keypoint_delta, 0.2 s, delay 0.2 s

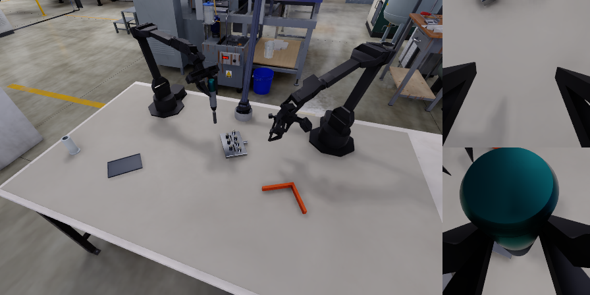R -47 474 798, 44 68 -59, -81 2 -58, 31. L 211 625 698, -30 95 10, 34 1 94, 66. Camera 738, -1 71 71, 100 2 0

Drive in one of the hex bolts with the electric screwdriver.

R568517506499506509510505510
